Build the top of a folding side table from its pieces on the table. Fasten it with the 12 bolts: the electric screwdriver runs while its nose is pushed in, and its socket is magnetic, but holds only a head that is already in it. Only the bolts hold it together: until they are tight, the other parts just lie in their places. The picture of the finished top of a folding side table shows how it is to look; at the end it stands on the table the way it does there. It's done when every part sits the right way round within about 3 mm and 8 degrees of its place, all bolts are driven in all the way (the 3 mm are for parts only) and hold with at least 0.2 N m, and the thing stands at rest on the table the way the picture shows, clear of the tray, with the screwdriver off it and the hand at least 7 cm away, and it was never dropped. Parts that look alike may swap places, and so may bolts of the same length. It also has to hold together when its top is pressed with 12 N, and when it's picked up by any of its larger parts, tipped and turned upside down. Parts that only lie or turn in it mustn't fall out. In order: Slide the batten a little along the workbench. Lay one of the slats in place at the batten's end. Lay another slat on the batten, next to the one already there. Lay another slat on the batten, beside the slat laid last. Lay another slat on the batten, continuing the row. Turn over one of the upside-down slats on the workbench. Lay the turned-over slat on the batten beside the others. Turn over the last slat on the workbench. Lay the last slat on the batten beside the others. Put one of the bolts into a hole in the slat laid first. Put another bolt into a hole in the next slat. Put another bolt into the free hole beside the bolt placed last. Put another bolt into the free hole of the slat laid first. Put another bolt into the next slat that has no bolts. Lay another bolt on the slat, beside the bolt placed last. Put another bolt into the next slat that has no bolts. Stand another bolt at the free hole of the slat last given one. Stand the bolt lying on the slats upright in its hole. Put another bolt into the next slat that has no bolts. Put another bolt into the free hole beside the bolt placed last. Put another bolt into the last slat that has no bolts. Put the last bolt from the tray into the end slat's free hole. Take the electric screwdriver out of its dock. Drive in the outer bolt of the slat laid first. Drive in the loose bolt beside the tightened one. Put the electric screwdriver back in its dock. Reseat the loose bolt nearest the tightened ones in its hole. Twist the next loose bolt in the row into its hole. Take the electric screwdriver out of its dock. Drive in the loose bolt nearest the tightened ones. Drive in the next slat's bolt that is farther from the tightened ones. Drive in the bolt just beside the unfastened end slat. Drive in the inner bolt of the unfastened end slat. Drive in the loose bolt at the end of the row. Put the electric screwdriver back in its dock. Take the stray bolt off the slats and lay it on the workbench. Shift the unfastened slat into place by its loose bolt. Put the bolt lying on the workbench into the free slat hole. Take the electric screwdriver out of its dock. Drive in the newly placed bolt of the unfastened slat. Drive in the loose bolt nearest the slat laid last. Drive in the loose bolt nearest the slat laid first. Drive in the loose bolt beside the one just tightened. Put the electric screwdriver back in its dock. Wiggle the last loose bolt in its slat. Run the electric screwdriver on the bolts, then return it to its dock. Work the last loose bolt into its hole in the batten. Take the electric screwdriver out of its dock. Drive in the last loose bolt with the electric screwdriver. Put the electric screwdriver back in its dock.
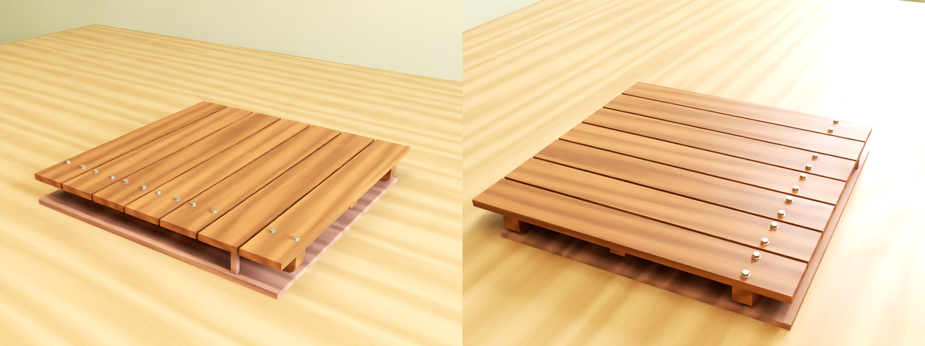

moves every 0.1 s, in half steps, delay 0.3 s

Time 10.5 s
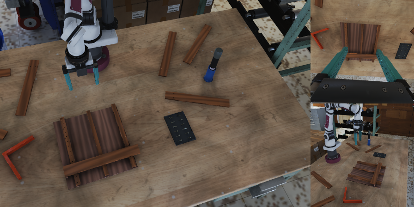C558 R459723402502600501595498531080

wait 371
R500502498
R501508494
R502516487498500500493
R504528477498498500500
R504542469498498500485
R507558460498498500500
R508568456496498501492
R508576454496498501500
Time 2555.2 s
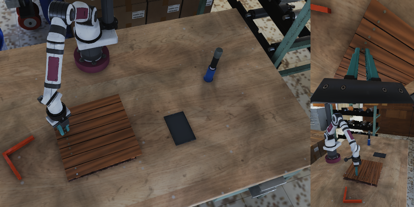C558 R435785387502600501577498563014

R500500500500524500500
R500500500
R500500500500502500500
hold
hold
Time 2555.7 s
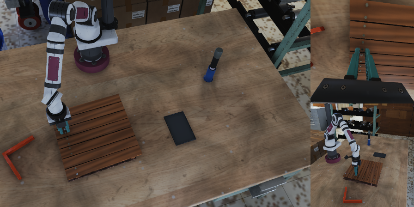C558 R434785388502600501593498536014

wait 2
R500504500500500500503
R500508500
R500510500
R500512500500500500495
R500514502
R500512502
R500510500
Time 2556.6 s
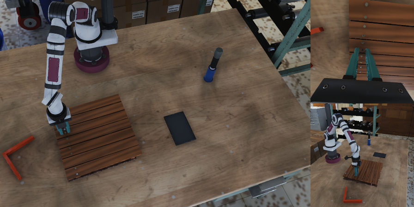C558 R434787387502600501593498536017

R500506500
R500504500
hold
hold
hold
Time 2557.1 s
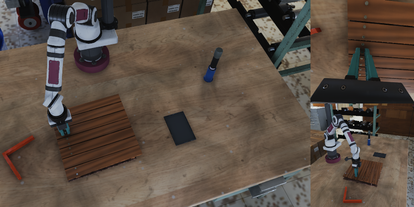C558 R434790388502600501593498536012

hold
hold
hold
hold
R500500500500500500488
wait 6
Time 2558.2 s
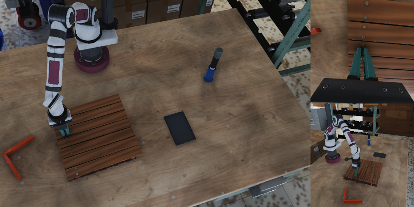C558 R434790388502600501593498536006

hold
hold
hold
hold
hold
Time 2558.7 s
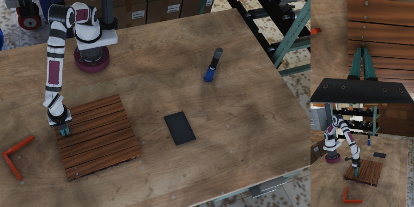C558 R434790388502600501593498536006

R500500500500500502500
R500500500499500504500
R500502500497500507500
hold
R500502500499500504500
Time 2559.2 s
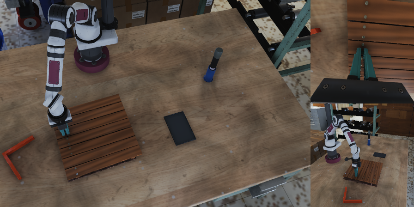C558 R434790388501600501593499536006

R500502500499500506500
R500504500497500507500
hold
R500506500499498504500
R500506500497498507500
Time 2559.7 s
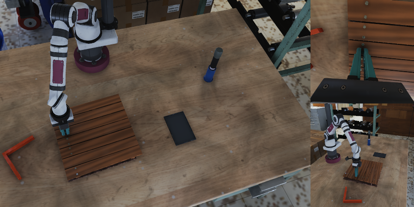C558 R434790388496600499593504536006

R500506500497500509500
R500508500499500506500
R500508500497500507500
R500510500497500507500
R500510500499500506500
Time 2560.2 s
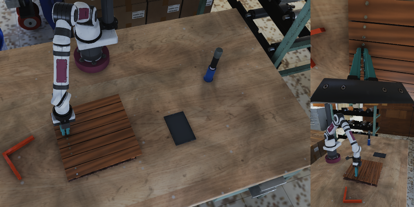C558 R434790388491600497593509536006

R502510500497500507500
R500510500497500507500
R500510500499500506500
R500510500497498507500
R500510500497498507500
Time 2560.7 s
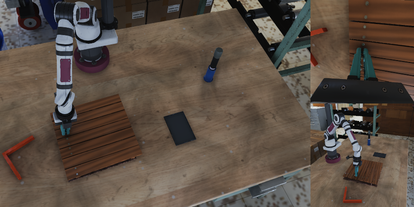C558 R434790388486599495592515535006

R500510502499500506500
R500510502499500506500
R502510500499500506500
R502510500499500506500
R502512500497500507500
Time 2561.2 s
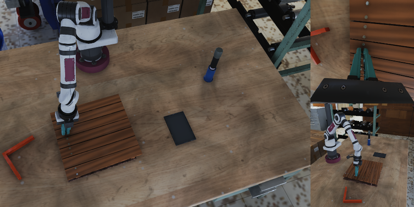C558 R434789388481598493591520535006

hold
R502512500498500502500
hold
hold
hold
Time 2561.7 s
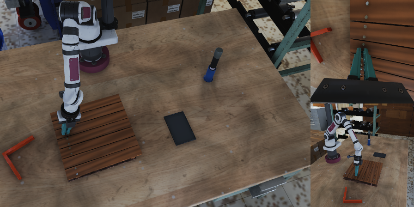C558 R434789388477597491591525534006

hold
hold
R502512502
R502510502
R502506502
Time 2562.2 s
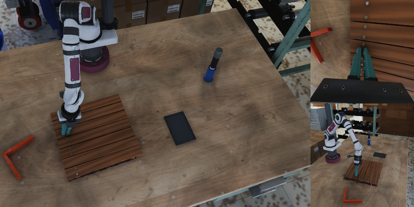C558 R434789388476597491590526534006

R500504502
R500502502
hold
hold
hold
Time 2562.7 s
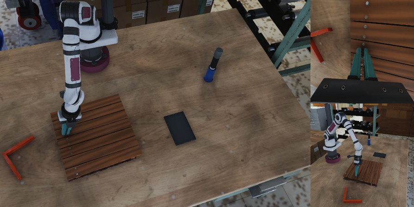C558 R434789388476597491590526534006

hold
hold
R502502502502498500514
R502502502502498500506
R502502502500500500500
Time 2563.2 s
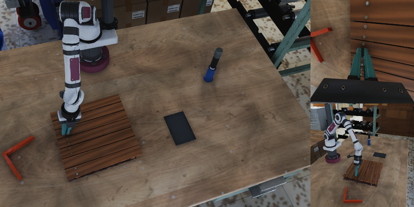C558 R434789388476597491590526534006

hold
hold
hold
hold
hold
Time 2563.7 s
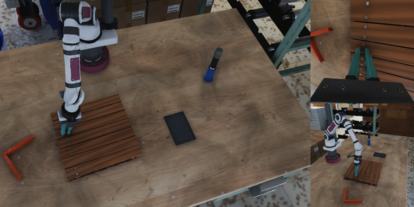C558 R434789388476597491590526535011

hold
hold
hold
hold
R500502502503500495500
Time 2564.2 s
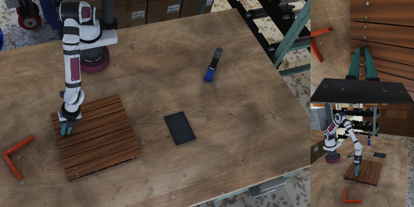C558 R434789388476597491590526535011

R500500502504500489500
R500500500505500485500
R500500498507500481500
R500500500508500478500
R500500500508500478500
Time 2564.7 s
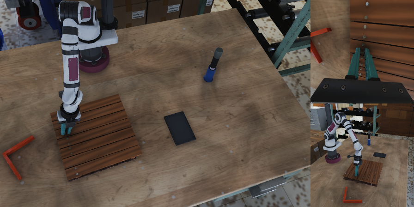C558 R434789388481598493591521535012

R500500500505500485500
hold
hold
hold
hold
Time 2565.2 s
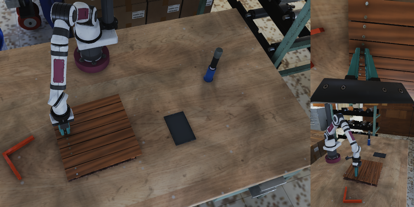C558 R434789388497600499593503536012

hold
R500502500501500496500
R500502500503500493500
R500502500503500493500
R500502500501500496500
R500502500
R500502500500500498500
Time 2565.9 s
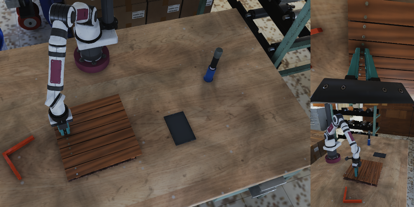C558 R434789388501600501593499536012

hold
hold
hold
hold
hold
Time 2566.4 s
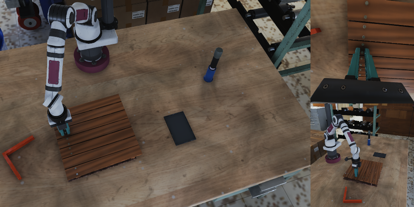C558 R434790388502600501593498536012

hold
R500500500500500500488
hold
hold
hold
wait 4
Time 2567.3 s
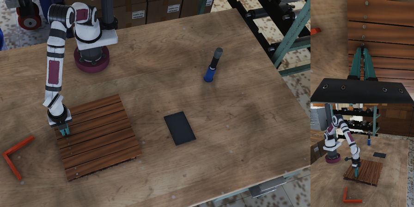C558 R434790388502600501593498536006

hold
hold
hold
R500500498502500498500
R500502500
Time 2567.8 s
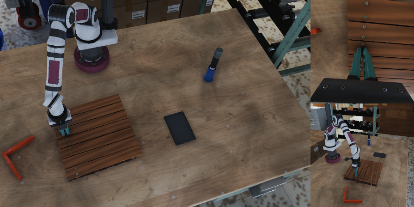C558 R434790388502600501593498536006

R500502498501500496500
R500502498503500493500
hold
R500504500501500496500
R500504500501500496500
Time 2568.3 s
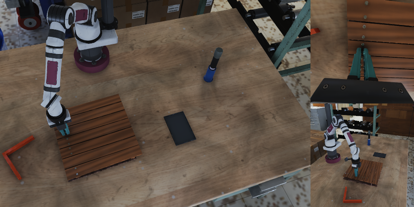C558 R435790388506600503593493536006

R500504500501500496500
R500504500503500493500
R500506500503500493500
R500506500503500493500
R500506498503500493500
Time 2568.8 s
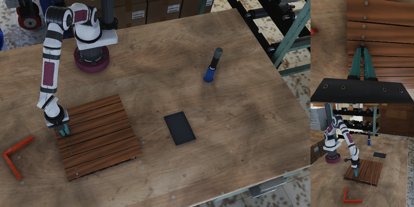C558 R435790388511599505593488535006

R500508498503500493500
R500508500501500494500
R500510500501500494500
R500510498503498493500
R498510500503500493500
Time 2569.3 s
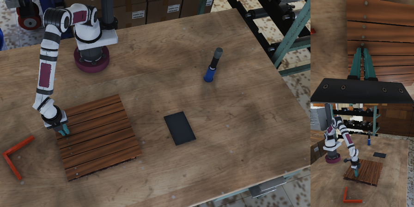C558 R435790388515599506592484535006

R498510500501500494500
R498510498501500494500
R498510498503500493500
R498510498503500493500
R498510498501500496500
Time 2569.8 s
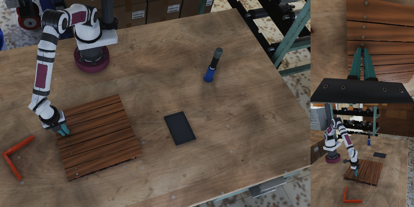C558 R435789388520598508591478535006

R498510498501500496500
R498510498501500496500
R498510498503500493500
R498510498503500493500
hold
